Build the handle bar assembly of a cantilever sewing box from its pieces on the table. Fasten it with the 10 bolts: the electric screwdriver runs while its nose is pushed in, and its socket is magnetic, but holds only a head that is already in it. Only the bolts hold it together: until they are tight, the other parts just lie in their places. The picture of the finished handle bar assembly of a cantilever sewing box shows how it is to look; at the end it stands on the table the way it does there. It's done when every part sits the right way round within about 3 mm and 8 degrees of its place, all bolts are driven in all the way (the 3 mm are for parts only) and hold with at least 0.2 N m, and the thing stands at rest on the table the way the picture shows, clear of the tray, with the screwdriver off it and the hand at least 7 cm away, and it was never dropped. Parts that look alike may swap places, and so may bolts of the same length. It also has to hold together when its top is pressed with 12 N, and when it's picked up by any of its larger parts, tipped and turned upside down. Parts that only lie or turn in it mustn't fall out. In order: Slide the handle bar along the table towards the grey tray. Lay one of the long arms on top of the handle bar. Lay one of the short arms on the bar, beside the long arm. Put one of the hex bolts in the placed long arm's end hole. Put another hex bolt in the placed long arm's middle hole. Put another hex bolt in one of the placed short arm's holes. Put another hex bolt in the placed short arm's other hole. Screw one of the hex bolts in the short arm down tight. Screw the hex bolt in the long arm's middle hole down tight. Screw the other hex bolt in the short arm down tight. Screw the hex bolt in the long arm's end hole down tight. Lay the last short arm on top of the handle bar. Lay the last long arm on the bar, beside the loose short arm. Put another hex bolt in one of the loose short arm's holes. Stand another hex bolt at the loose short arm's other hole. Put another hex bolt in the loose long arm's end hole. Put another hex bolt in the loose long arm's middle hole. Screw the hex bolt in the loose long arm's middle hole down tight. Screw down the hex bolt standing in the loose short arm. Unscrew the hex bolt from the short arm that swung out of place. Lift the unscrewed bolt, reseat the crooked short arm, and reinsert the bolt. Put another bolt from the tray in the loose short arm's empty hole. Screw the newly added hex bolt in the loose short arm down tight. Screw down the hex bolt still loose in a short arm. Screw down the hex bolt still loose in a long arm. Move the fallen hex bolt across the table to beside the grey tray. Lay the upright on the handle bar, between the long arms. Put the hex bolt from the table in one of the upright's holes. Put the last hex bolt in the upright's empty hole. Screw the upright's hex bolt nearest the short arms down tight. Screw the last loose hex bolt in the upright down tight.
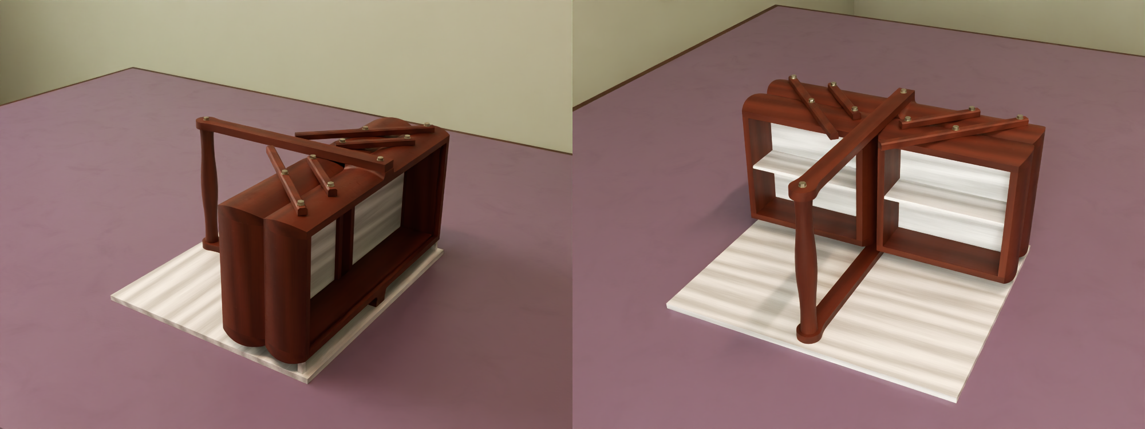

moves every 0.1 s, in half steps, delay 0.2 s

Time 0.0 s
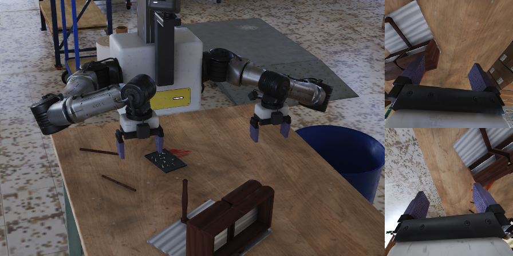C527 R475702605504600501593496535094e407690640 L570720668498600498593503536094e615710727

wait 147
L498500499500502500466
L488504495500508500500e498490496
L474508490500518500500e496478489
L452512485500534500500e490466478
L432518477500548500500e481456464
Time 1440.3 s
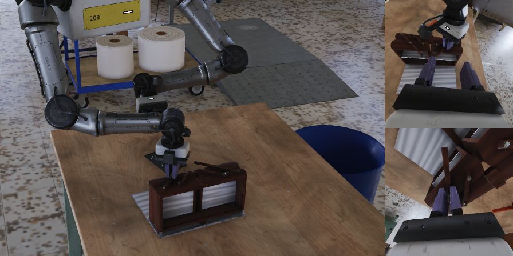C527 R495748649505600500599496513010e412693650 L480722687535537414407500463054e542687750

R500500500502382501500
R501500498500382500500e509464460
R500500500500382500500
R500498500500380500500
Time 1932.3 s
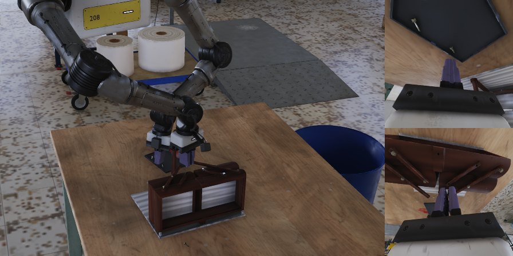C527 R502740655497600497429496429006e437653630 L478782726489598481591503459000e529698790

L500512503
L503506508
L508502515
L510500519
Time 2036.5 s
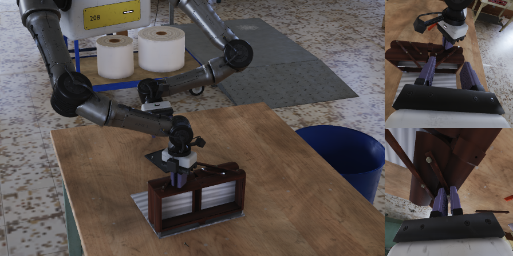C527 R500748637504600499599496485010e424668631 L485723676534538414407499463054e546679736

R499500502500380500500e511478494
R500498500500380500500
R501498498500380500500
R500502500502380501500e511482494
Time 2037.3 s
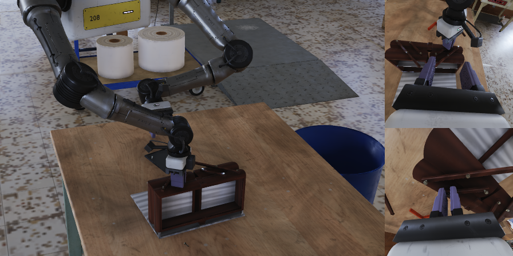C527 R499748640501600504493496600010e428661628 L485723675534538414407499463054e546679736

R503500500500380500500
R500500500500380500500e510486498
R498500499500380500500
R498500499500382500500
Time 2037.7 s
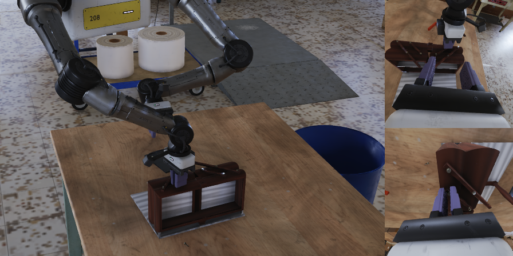C527 R498748640497600504424496565010e430657628 L485723675534538414407499463054e545679736

R500500500500382500500e508486499
R500500503500380500500
R502500501500380500500
R500500500500380500500e507488498
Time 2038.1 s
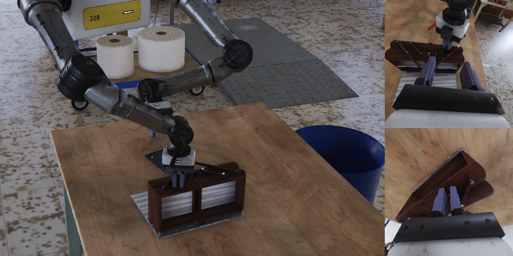C527 R497748639496600500405496470010e432655628 L485723675534538414407499463054e545679736

R498500499500380500500
R498500499500382500490
R500500500500382500500e507490501
R500500500500408500500
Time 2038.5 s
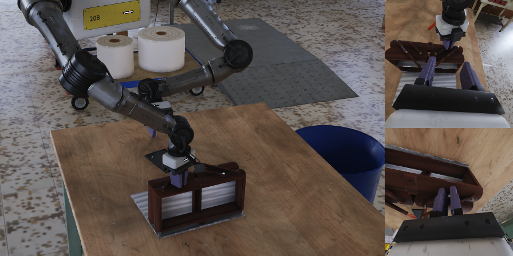C527 R497748637498600496464496407010e433653628 L485723675534538414407499463054e546679736

R501500498500454500500
hold
hold
hold
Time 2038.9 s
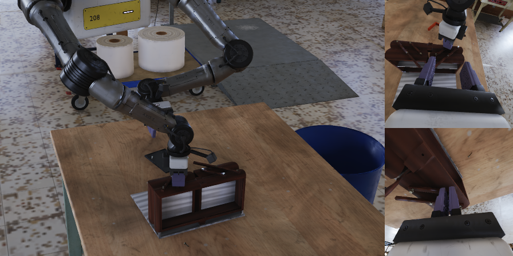C527 R498748637500600496506496400006e434652628 L485723676534538414407499463054e545679736

hold
hold
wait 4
R502500501500508500500
R502500501500550500500
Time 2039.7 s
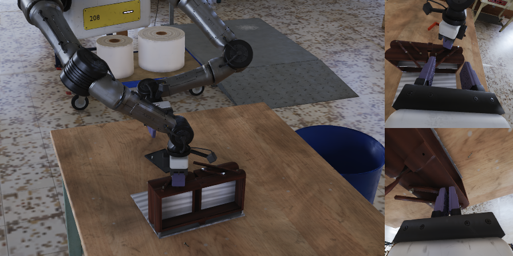C527 R498748637499600496505496400006e434652628 L485723675534538414407499463054e545679736

R500500500501594498500e496504499
R500500500501614498500
R502502501500618500500
R502502501500620500500e496508502
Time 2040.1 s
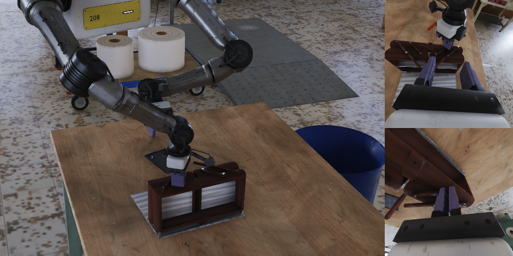C527 R497748637498600497449496414006e433653628 L485723675534538414407499463054e545679736

R502502501500620500500
R502502501500620500500
R502502501500620500500e493512502
R502502501500618500500
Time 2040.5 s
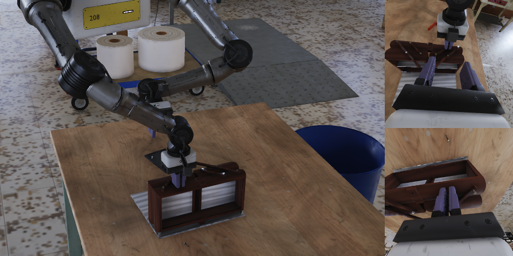C527 R497748639496600500403496475006e431655628 L485723675534538414407499463054e545679736

R502502501500618500500
R502502501500618500500e492512501
R502502501501620498500
R502500501500620497500
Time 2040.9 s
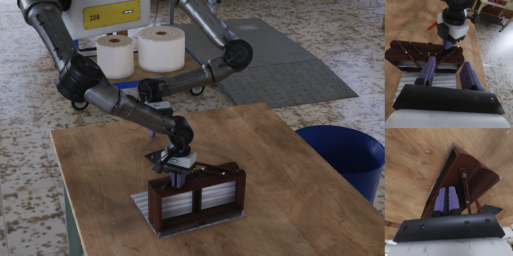C527 R498748640497600503420496560006e430658628 L485723675534538414407499463054e545679736

R502500501500620500500e492512503
R502500501500618500500
R502500501500618500500
R500500500500620500500e490516505
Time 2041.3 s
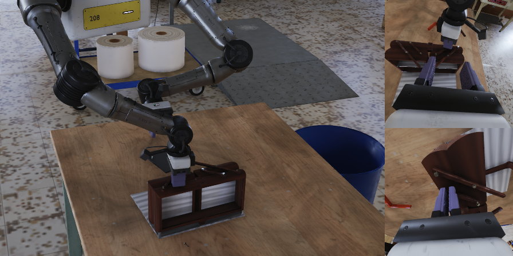C527 R499748640501600504508496600006e428661629 L485723675534538414407499463054e546679736

R501500498501620498500
R500500500501620498500
R500500500500618500500e490516505
R502500501500618500500
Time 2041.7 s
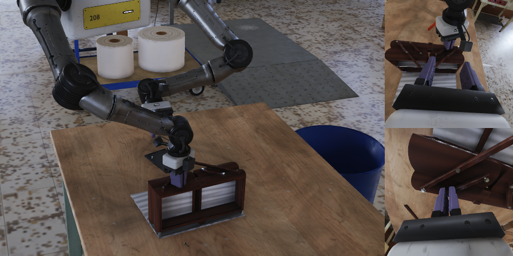C527 R500748639504600503576496564006e425665630 L485723676534538414407499463054e545679736

R502500501500620500500
R500500500500620500500e491520508
R500500500500618500500
R500500500500620500500e491520511
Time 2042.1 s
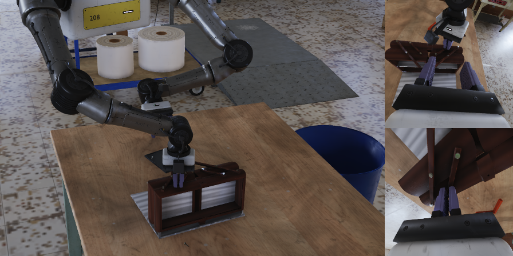C527 R500748637504600499598496480006e423669632 L485723675534538414407499463054e545679736

R500500500500602500514
R500500500500520500504
R500498500500430500500e506484490
R501498498500388500500
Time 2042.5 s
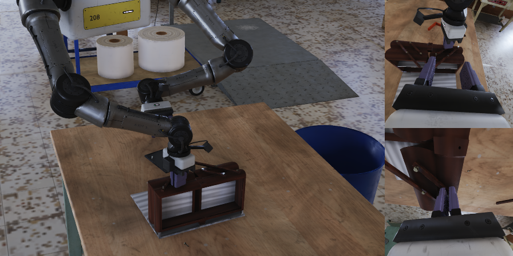C527 R499748636502600497558496419007e422672633 L485723676534538414407499463054e545679736

R501500498500380500500
R502500501500380500500e511478491
R500500503500382500500
R500498500500382500500e511476491
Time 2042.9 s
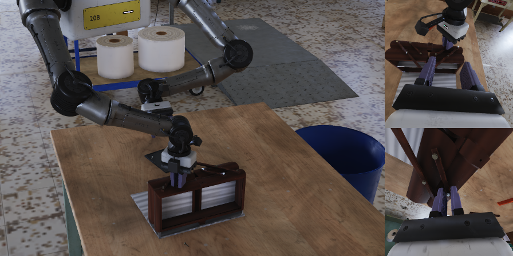C527 R500748637504600499600496497010e424668631 L485723676534538414407499463054e545679736

R500500500500380500500
R501500498500380500500
R500502500502380501500e511482494
R500500500502380501500
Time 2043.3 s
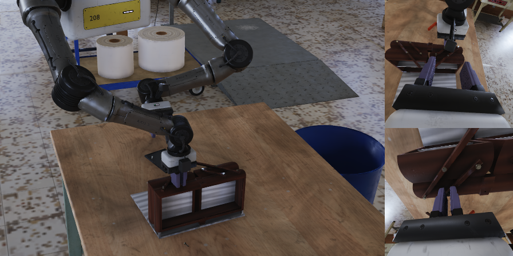C527 R500748639504600502565496576010e426664629 L485723675534538414407499463054e545679736

R500498500500382500500
R500498500500382500500e510482498
R499500502500382500500
R500500500500380500500
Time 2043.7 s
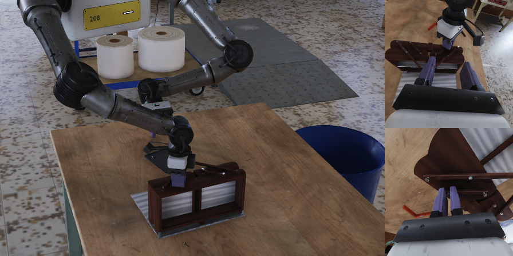C527 R499748640500600504481496598010e428660628 L485723675534538414407499463054e546679736

R500502500500380500500e510484498
R500500500500380500500
R501498498500380500500
R500500500500382500500e510486498
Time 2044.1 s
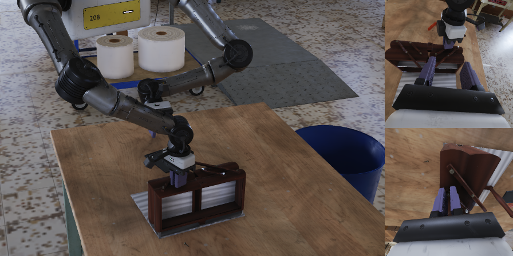C527 R498748640497600503411496546010e430657628 L485723676534538414407499463054e545679736

R500500500500382500500
R500500500500380500500
R501500498500380500500e507490501
R500500500500382500500
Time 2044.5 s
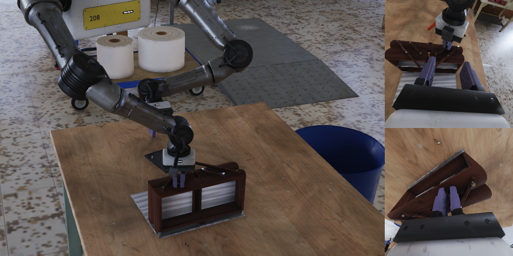C527 R497748639496600499409496460010e432654628 L485723675534538414407499463054e545679736

R500500500500382500490
R498502499500380500500e507490501
R500502500500388500500
R501500498500430500500
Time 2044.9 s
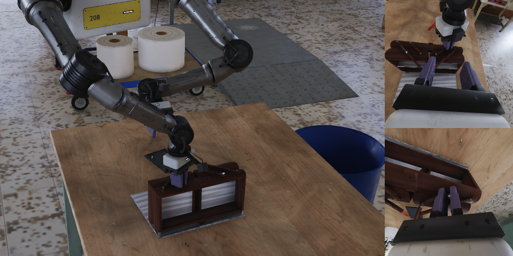C527 R497749637498600496474496403010e433652628 L485723676534538414407499463054e545679736

R500500500
R500500500500496500500
hold
hold
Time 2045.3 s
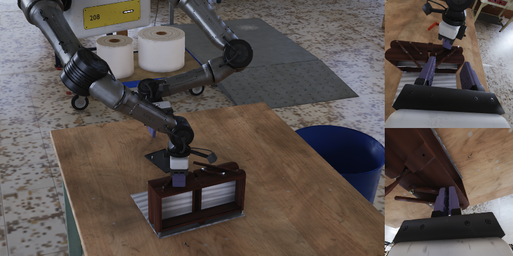C527 R498749637500600496505496400006e434652628 L485723676534538414407499463054e545678736

hold
hold
hold
hold
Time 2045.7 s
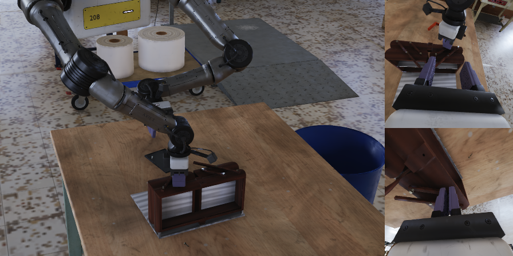C527 R498749637500600496505496400006e434652628 L485723676534538414407499463054e545678736

hold
hold
hold
hold
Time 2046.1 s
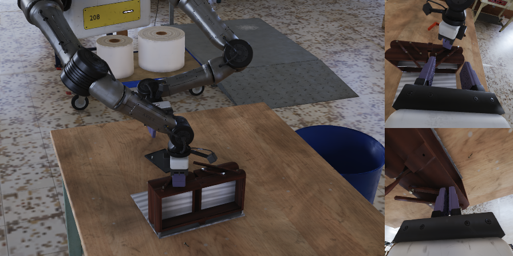C527 R498749637500600496505496400006e434652628 L485723676534538414407499463054e545678736

hold
hold
hold
hold
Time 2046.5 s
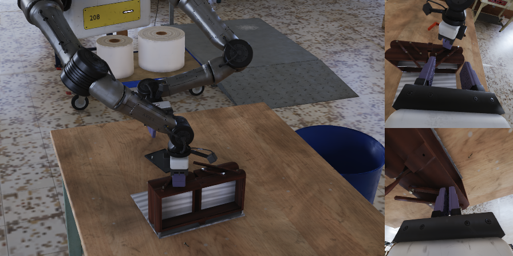C527 R498749637500600496505496400006e434652628 L485723676534538414407499463054e545678736

hold
hold
hold
hold
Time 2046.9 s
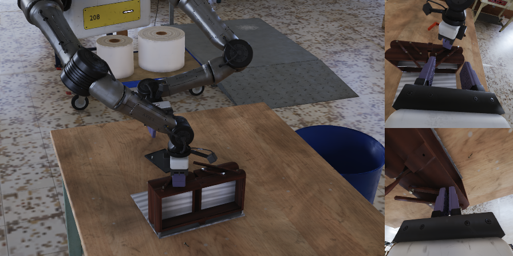C527 R498749637500600496505496400006e434652628 L485723676534538414407499463054e545678736

hold
hold
hold
hold
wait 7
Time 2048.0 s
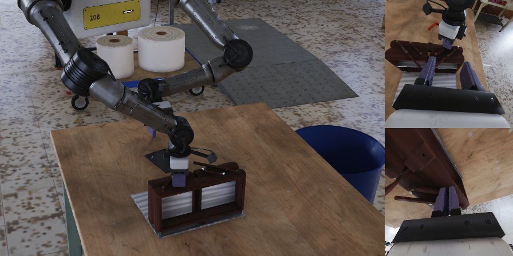C527 R498749637500600496505496400006e434652628 L485723676534538414407499463054e545678736

hold
hold
hold
hold
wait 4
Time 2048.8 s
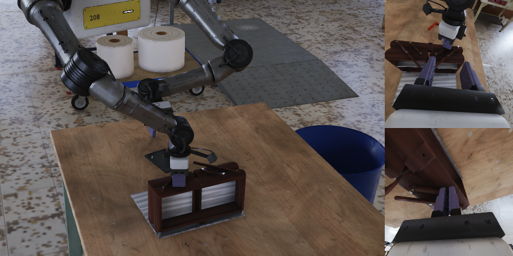C527 R498749637500600496505496400006e434652628 L485723676534538414407499463054e545678736

hold
hold
hold
hold
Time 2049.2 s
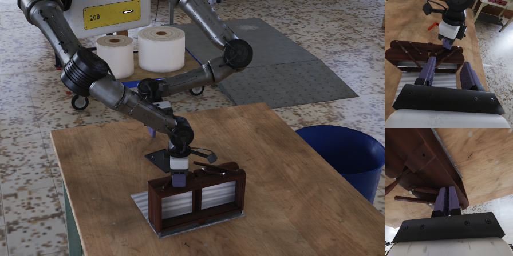C527 R498749637500600496505496400006e434652628 L485723676534538414407499463054e545678736

hold
hold
hold
hold
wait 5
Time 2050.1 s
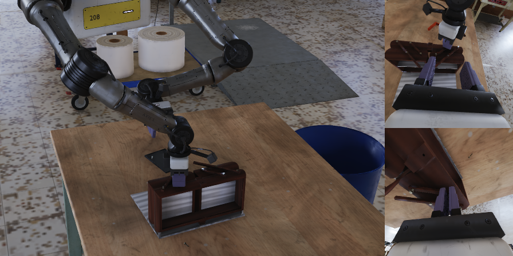C527 R498749637500600496505496400006e434652628 L485723676534538414407499463054e545678736

hold
hold
hold
hold
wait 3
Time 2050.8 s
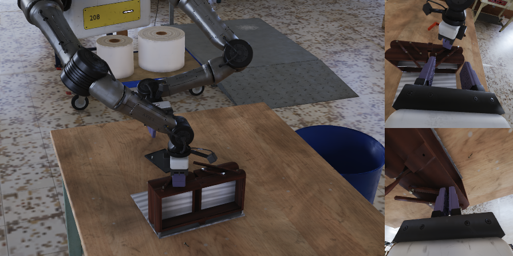C527 R498749637500600496505496400006e434652628 L485723676534538414407499463054e545678736

hold
hold
hold
hold
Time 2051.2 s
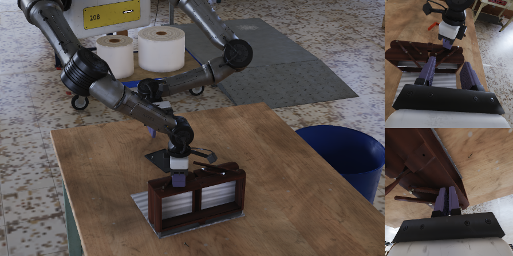C527 R498749637500600496505496400006e434652628 L485723676534538414407499463054e545678736

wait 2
R500500500500516500500
R500500500500560500500
R500500500500600500500e496504499
R499500502500616500500
